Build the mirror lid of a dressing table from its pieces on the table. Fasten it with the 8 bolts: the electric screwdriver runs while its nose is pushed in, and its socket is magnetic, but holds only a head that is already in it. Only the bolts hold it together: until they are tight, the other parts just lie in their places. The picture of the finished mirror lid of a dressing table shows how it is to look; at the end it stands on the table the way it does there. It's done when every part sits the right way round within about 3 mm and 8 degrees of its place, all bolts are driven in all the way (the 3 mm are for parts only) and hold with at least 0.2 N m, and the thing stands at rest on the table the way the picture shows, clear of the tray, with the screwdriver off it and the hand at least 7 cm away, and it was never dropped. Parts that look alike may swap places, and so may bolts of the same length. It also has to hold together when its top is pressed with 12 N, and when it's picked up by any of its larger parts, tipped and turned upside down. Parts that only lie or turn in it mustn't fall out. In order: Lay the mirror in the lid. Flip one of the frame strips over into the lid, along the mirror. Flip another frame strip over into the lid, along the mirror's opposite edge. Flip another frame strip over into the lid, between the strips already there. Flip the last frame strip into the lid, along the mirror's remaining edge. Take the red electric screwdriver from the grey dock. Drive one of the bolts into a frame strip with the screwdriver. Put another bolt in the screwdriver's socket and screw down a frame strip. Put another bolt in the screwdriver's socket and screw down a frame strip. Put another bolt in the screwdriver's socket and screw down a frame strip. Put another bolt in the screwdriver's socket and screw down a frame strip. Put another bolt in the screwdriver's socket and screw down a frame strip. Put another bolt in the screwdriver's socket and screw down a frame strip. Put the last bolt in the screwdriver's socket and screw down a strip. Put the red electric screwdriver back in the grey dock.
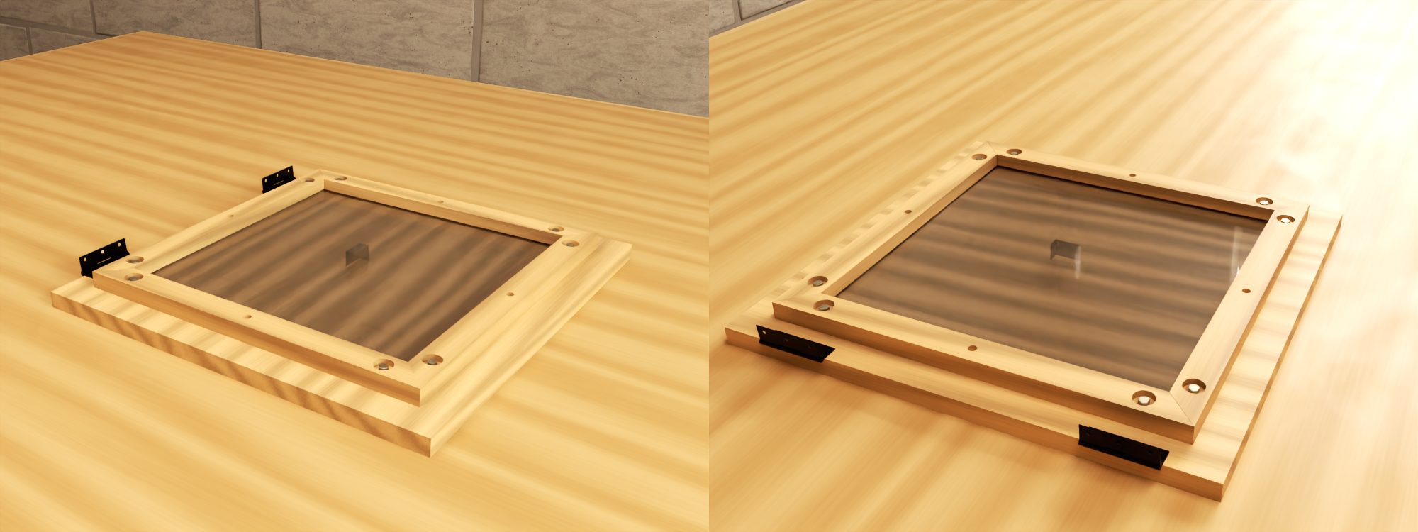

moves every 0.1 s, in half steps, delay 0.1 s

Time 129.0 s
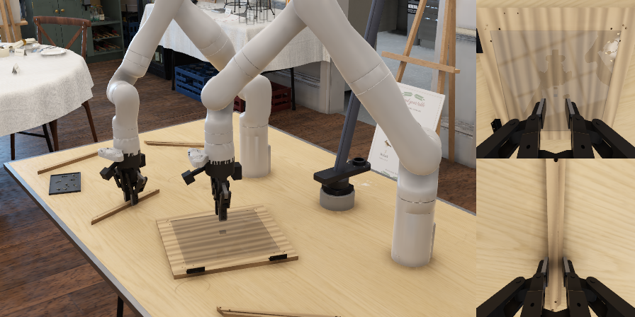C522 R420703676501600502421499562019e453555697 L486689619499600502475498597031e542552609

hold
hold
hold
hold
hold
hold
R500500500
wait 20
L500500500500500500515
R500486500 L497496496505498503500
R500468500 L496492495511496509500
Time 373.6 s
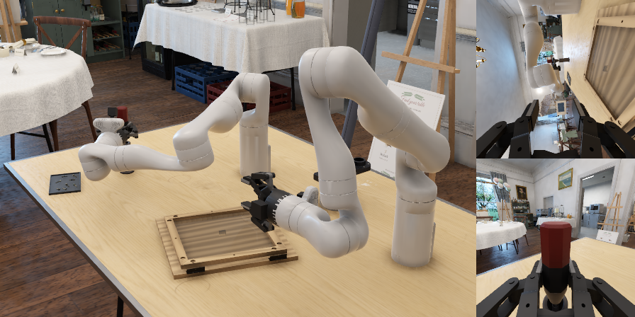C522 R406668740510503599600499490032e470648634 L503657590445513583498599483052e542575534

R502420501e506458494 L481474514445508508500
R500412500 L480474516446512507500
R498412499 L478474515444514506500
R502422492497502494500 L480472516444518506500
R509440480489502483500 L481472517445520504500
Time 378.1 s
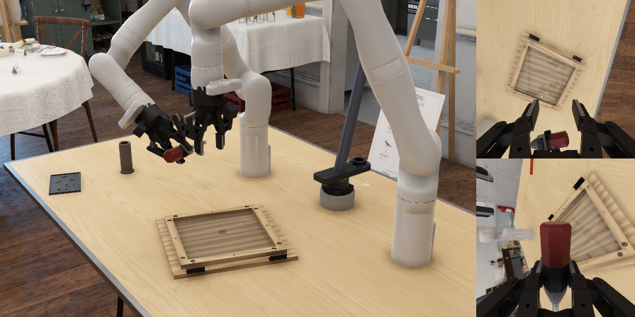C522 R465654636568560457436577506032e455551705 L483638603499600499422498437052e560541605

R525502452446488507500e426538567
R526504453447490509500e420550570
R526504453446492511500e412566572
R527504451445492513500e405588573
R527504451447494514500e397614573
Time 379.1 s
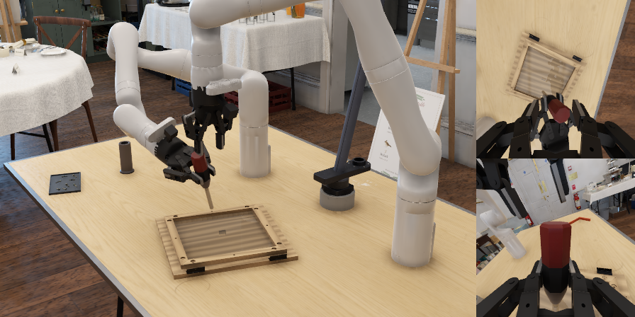C522 R479658611567521428426530439032e412600735 L484638603499600499422498437052e560541605

R522502457453506515500
R518502467464504512500
R515500477476502507500
R507500488487502502500
R505500496
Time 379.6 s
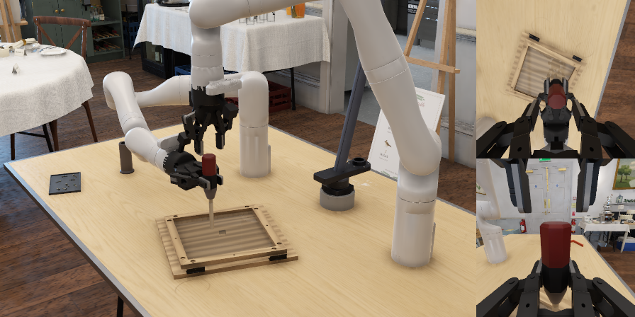C522 R484658602563503423423500437032e406638735 L483638603499600499422498437052e560541605

hold
hold
hold
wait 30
L499502502
L500512500
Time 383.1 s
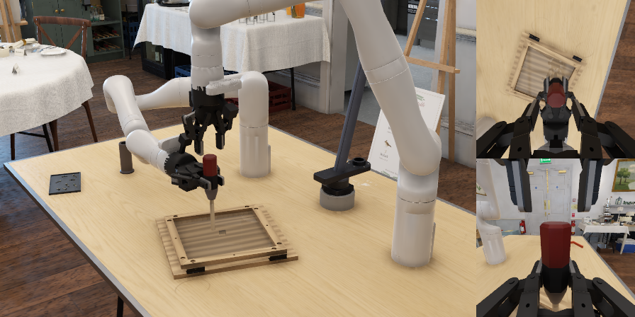C522 R484659601563502422422500437032e406641735 L483638603499600499422498437052e560541605

L498526499499500497500
L498538499
L500542500498500499500
L501538498
L500532500
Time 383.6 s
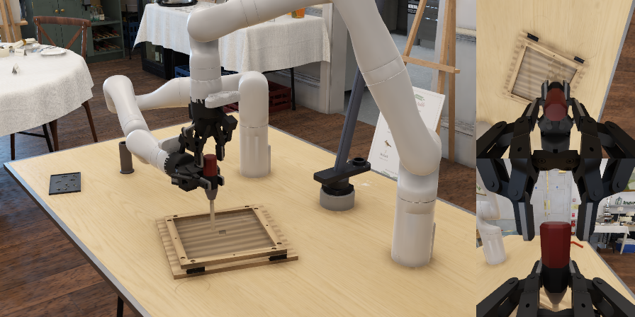C522 R484659601563502422422500437032e406641735 L483646603500600498422499437052e557543606

L500522500
L500510500
hold
L501498498500500500460
L500498500500500500460
L500498500500500500460
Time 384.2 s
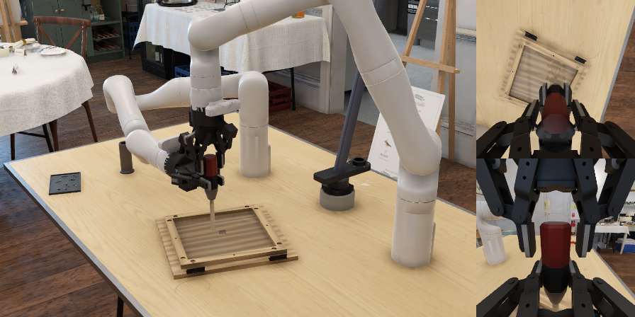C522 R484659601563502422422500437032e406641735 L483650603500600498422499437052e556544606

L500500500500500500460
L500502500500500500490
L500500500500500500490
L500500500500500500490
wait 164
R500500500500500500520
hold
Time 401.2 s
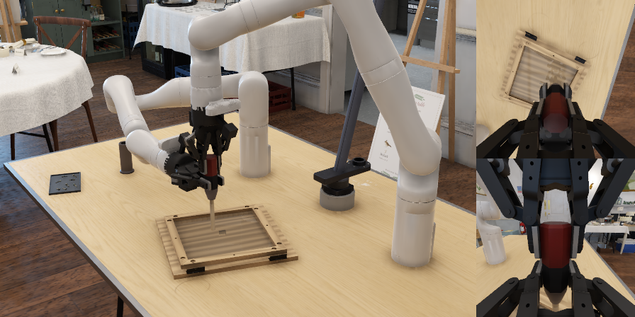C522 R484659601563502422422500437032e406641735 L483650603500600498422499437032e556543606

hold
hold
hold
R491502509
R479500525
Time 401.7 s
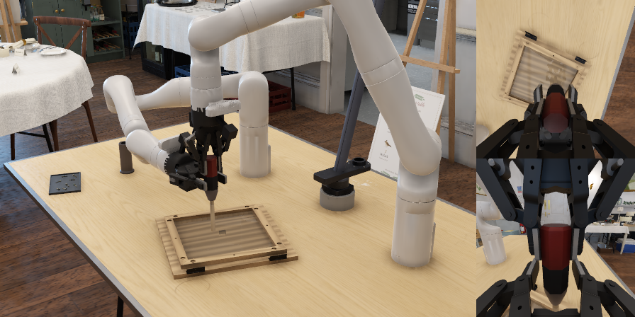C522 R484658601563502422422500437052e406641735 L483650603500600498422499437032e556544606

R463500541
R458504555501500503460
R444508563504500509500 L496494503500506500500
R437512568507498516500 L492490507500514500500
R429518570511498522500 L486482513500524500500
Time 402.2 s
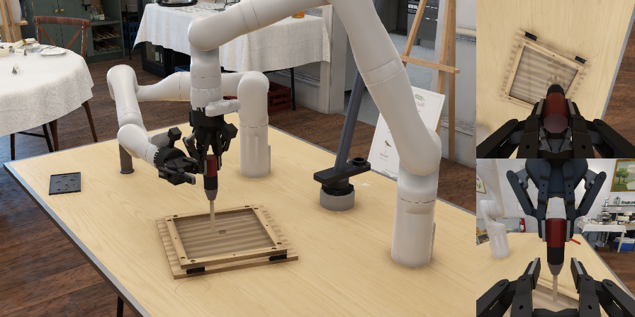C522 R474659613562505422422498437038e407633749 L483650603500600498421499439032e556544606

R429522570514496528500 L482476520500534500500
R424520570516496532500 L477468524500542500500
R422520574516496532500e538388526 L475468525500548500500
R421520573516494529500 L475468525500550500500
R424520570516492529500 L474470527500548500500
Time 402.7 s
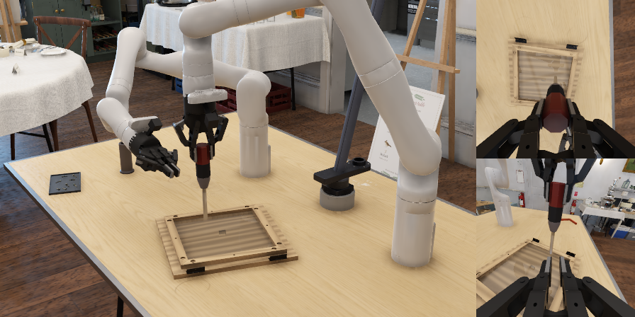C522 R454664633559530425425487435012e415606762 L478643608500600498405499469032e553545606

R424522570517492530500 L475472525500546500500
R424524570517492530500 L478474522502542501500
R423524572517492530500 L483480518502532501500
R422526571517492530500 L488486514500522500500
R422526571517490530500 L493490508500512500500
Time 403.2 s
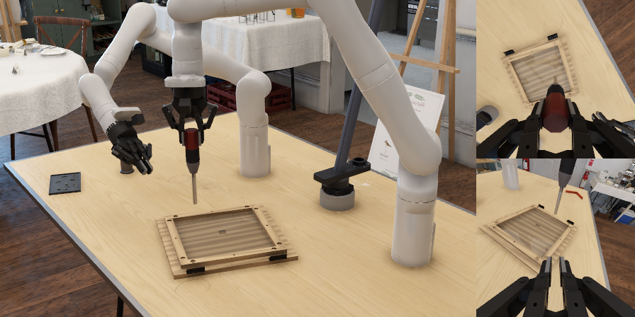C522 R434670652552555435434477428012e424589765 L471636613499600499400499508032e548548606

R421526573518490529500
R421522573518490529500
R423520572520488530500
R424522570520488530500
R424524567519488527500
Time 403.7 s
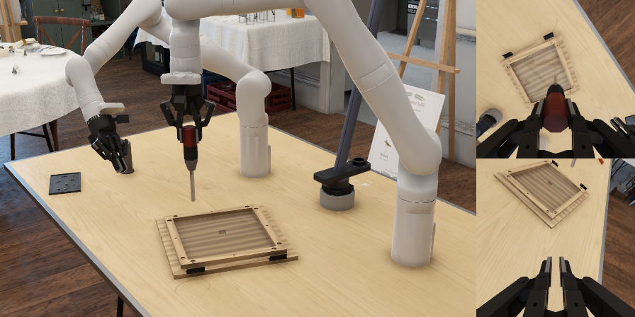C522 R413676672540577450448474419012e428580764 L470635614499600499401499514032e547548606

R425526568520486525500
R424524570522486526500
R423522572522486526500
R423522572522486526500
R423522572522486526500
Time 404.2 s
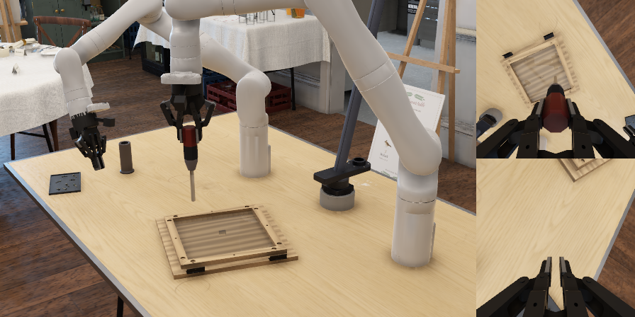C522 R392682692524592469464479409012e429577760 L470635614499600499401499514032e547548606

R422524571523486524500
R420524574524486523500
R421524573524486523500
R427532565521486521500
R442542550518488517500
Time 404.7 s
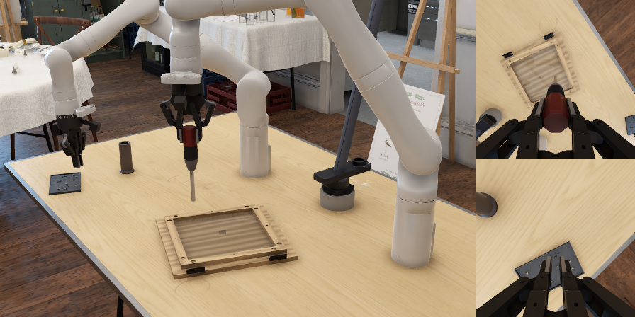C522 R371688712506599491479492403012e427578756 L470635614499600499401499514032e547548606

R465544531512492511500
R483536509506496506500
R496526500
hold
R498500499501500503500
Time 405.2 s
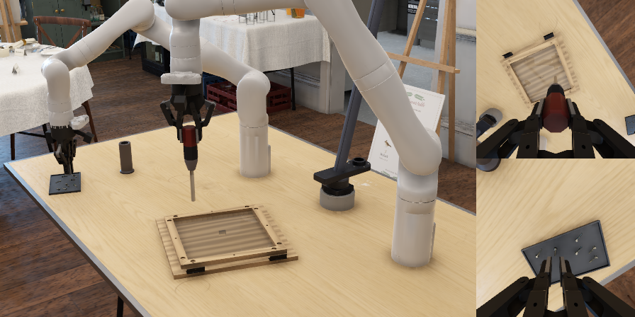C522 R363698719499600500486500401012e424583754 L470635614499600499401499514032e547548606

hold
hold
hold
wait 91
R500502500500500500503
R499510502
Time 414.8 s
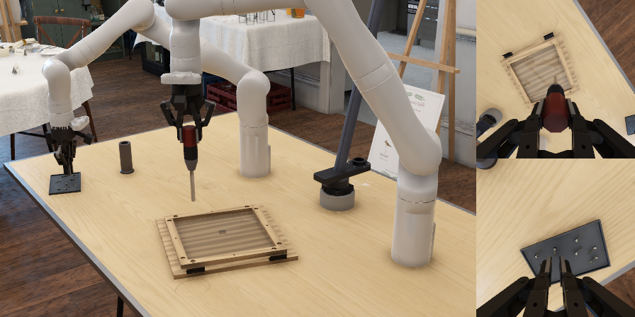C522 R363698719498600500486500401012e424582753 L470635614499600499401499514032e547548606

R497522501
R497526501500500500495
R498520499
R500514500
R502512501
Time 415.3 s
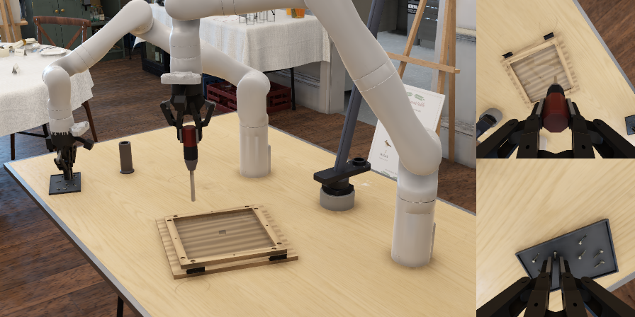C522 R362703719498600500486500401010e422585753 L470635614499600499401499514032e547548606

R502508501
hold
R500506500500500500495
R500506500500500500495
hold
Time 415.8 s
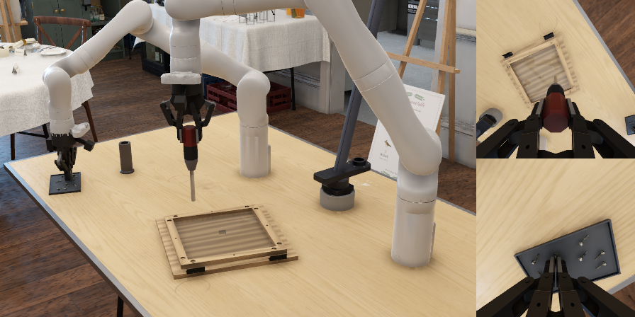C522 R362703719498600500486500401002e422585753 L470635614499600499401499514032e547548606

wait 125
R500502500
R500488500
R502468497498502499500
R514446483494504494500
R535442467490508490500
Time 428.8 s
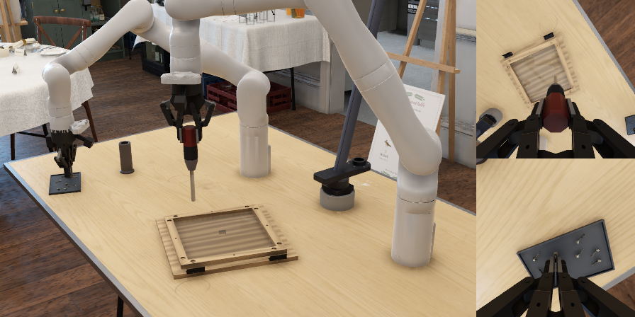C522 R363699719498600499485499401002e423584753 L470635614499600499401499514032e547548606

R560464446484512484500
R576482430478516478500
R581494424475516475500
R579494425475516475500
R579492425476516473500
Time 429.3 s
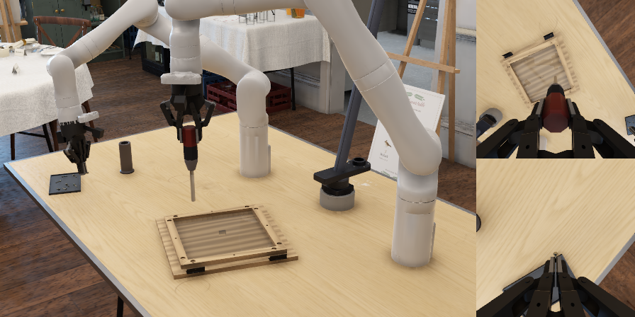C522 R380691702514597481471485405002e426580756 L470635614499600499401499514032e547548606

R580492423476516473500
R582492422476516473500
R582492427479514472500
R580492426480514470500
R580492426478514469500
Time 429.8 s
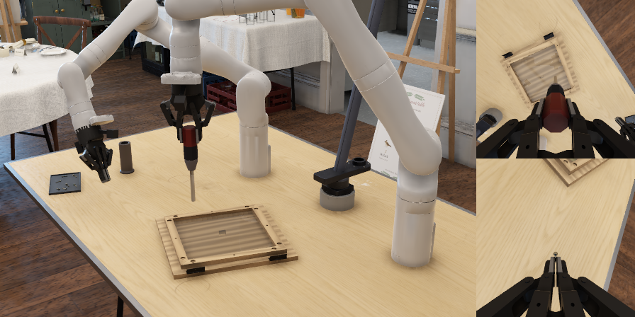C522 R402689682532585459453477415002e426583761 L470635614499600499401499514032e547548606

R578496426478514469500
R577494424481512469500
R580492423481512469500
R581490424481512469500
R583492425481510469500
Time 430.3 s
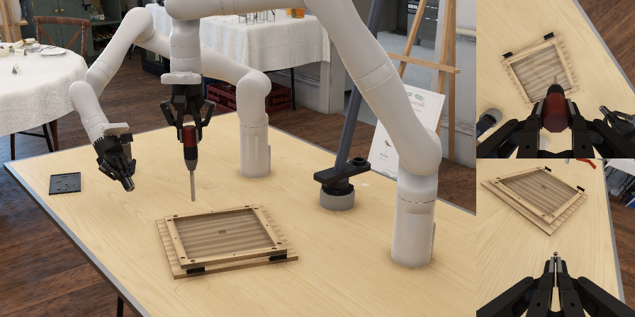C522 R423687661548565441437479425002e421593764 L470635614499600499401499514032e547548606

R583490425482510467500
R580490426482510467500
R579488425482508467500
R581490424483506465500
R580492423484506466500
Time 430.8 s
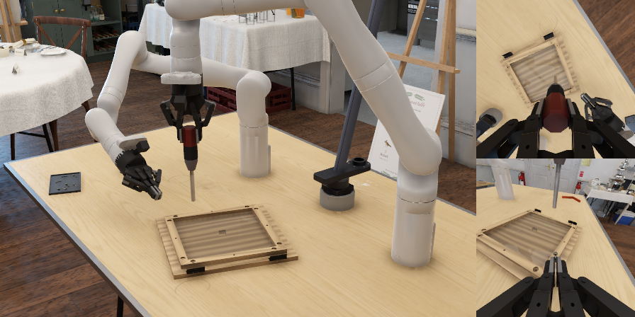C522 R447684638559535428425490434002e413617762 L470635614499600499401499514032e547548606

R575498427486506472500
R567500432488504477500
R558504441491502483500
R547506448494502490500
R535506458
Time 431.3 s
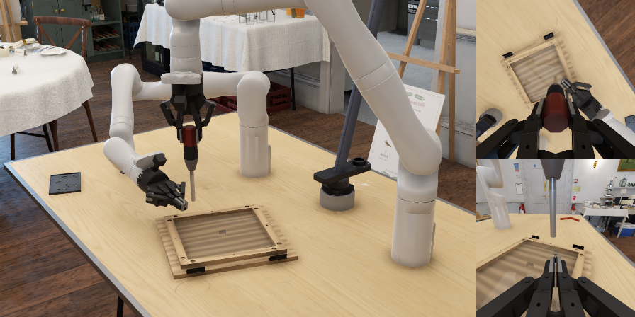C522 R464684621562516424423499437002e408640753 L470635614499600499401499514032e547548606

R525506468
R512504482500500500500
R504502493
hold
hold
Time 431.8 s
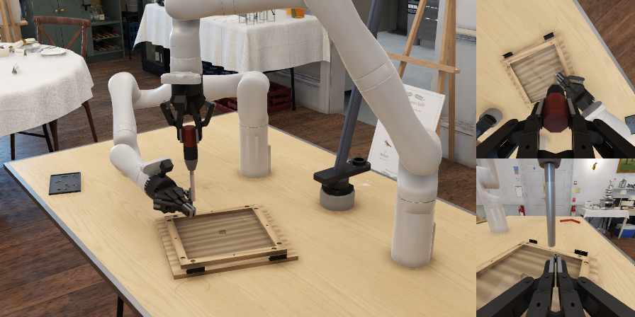C522 R468685617562516423423500437002e408642749 L470635614499600499401499514032e547548606

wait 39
R500500500501500498500
R501498503506500494500
R502494505509500489500e498480495
R503492506514500483500
R504492505519500478500
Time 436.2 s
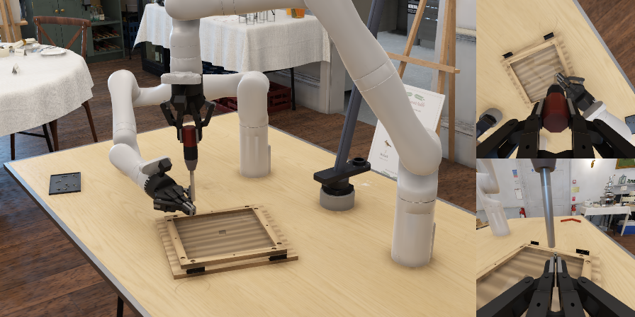C522 R468684617563515424423507437002e408640748 L470635614499600499401499514032e547548606

R504492505517500477500
R502492505514500483500
R503494504508500490500
R502492501502500497500
R502492501501500498500
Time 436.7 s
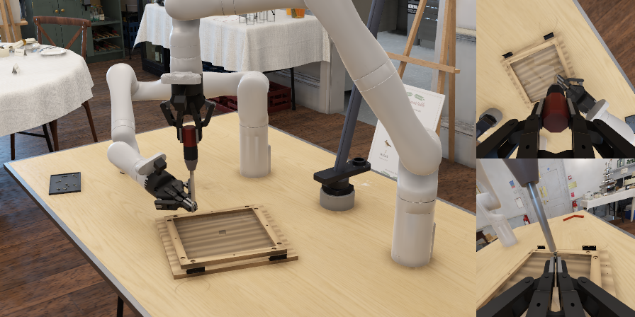C522 R469682619566515426425526439002e407635747 L470635614499600499401499514032e547548606

R500492500
R502494501
hold
R503498504
R503498504499500502500
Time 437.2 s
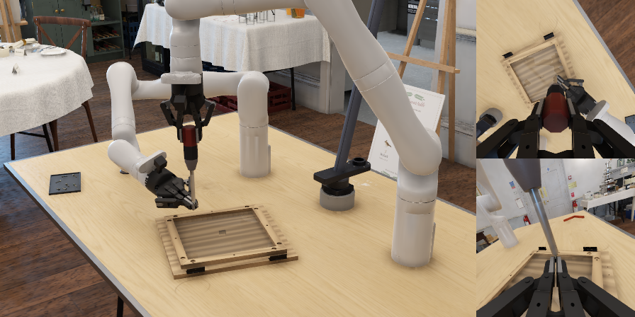C522 R469681619565515426425527439002e407633747 L470635614499600499401499514032e547548606

R502498501494500506500
R499498497490500510500
R499500497486498517500
R497498498484500521500
R497498498482500520500
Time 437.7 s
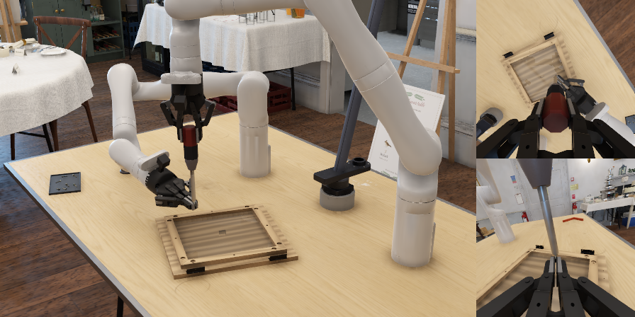C522 R469681618564516425423512437002e408636749 L470635614499600499401499514032e547548606

R497498498484500516500
R497500496490500510500
R497498496495500504500 L500500500499506502500
L500500500500520500500
L500500500500534500500
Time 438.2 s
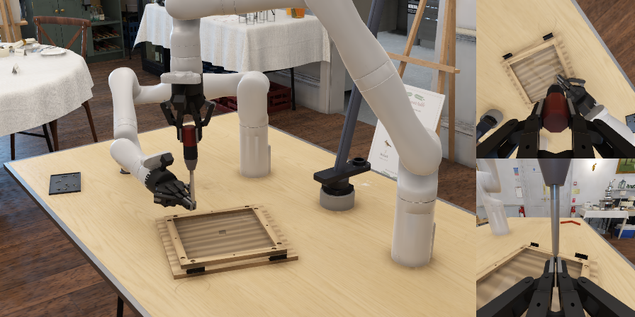C522 R468681618562515423422500437002e408639750 L470635614498600498402498517032e548548606

R498500499 L498502499500538500500
L500500500500538500500
L500500500501540498500
L500500500501540498500
L500500500501538498500
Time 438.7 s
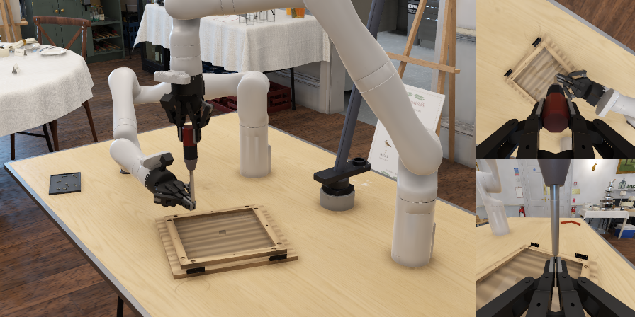C522 R468681618563515423423500437002e408639750 L470635614499600499416499555032e547548603

L500500500500538500500
L500498500500538500500
L500498500500538500500
L500498500501538498500
L500498500501540498500
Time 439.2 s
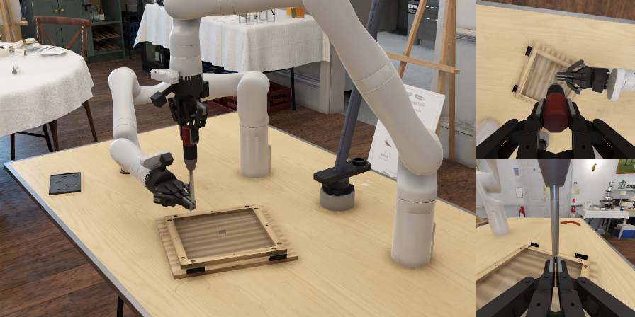C522 R468681618562515423423500437002e408639750 L469635614499600500438499579032e546548601

L500498500500540500500
R500500500 L500498500500538500500
L498498499501538498500
R500500500 L500496500501534498500
R500500500 L500496500500518500500
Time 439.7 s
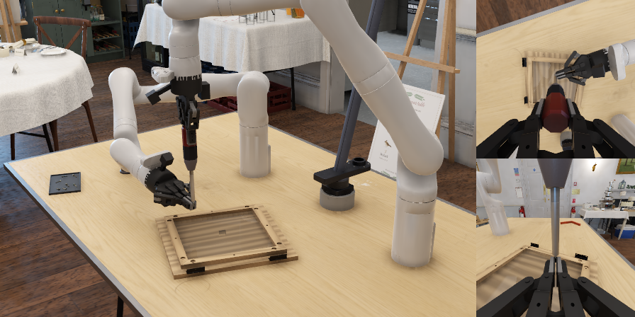C522 R468681618562515423422500437002e408639750 L469635614500600500471500596032e545549599

R500498500
R500498500
L500498500
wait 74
R500500500499500502508
hold
